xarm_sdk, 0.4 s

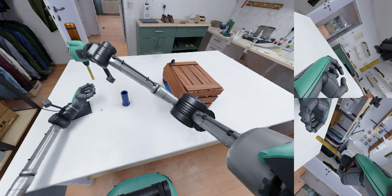R 684 134 1046, 99 1 -12, -2 99 -15, 0, tips 35 64 103, 20 38 67, 5 36 68, -9 32 63, -22 31 60. L 622 144 871, 25 -95 19, -97 -26 0, 0, tips 17 -36 106, 19 -59 108, 6 -43 74, -10 -40 66, -22 -39 60. Base. Head -14 37. Camera 163 -20 1243, 65 -19 -74, -23 -97 4
right.set_servo_cartesian([683.7, 134.3, 1046.0, -128.0, 79.1, -127.2])
right.set_gripper_position(0)
right.move_thumb(34.7, 63.8, 102.6)
right.move_index(20.1, 37.7, 67.5)
right.move_middle(5.5, 36.2, 67.6)
right.move_ring(-9.2, 32.5, 63.1)
right.move_little(-21.7, 31.3, 60.3)
left.set_servo_cartesian([622.3, 143.5, 871.4, -0.5, -79.2, 105.5])
left.set_gripper_position(4)
left.move_thumb(17.1, -35.6, 106.1)
left.move_index(18.5, -58.6, 107.8)
left.move_middle(6.1, -43.4, 73.8)
left.move_ring(-9.7, -39.9, 66.0)
left.move_little(-21.6, -38.9, 60.0)
base.move(0.0, 0.0, 0.0)
head.move(-13.7, 37.4)

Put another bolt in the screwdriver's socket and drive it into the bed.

right.set_servo_cartesian([677.0, 82.6, 1095.5, -129.8, 78.9, -128.9])
right.move_thumb(34.1, 64.9, 102.2)
right.move_index(20.1, 45.5, 55.8)
right.move_middle(5.3, 46.2, 59.6)
right.move_ring(-10.2, 43.5, 53.3)
right.move_little(-21.9, 41.1, 46.6)
left.set_servo_cartesian([621.9, 143.2, 871.8, -0.6, -79.2, 105.6])
left.set_gripper_position(0)
left.move_thumb(17.2, -35.7, 106.1)
left.move_index(18.8, -58.7, 107.7)
left.move_middle(5.9, -43.5, 74.1)
left.move_ring(-9.7, -40.3, 65.8)
left.move_little(-21.4, -39.4, 59.6)
base.move(0.0, 0.1, 0.0)
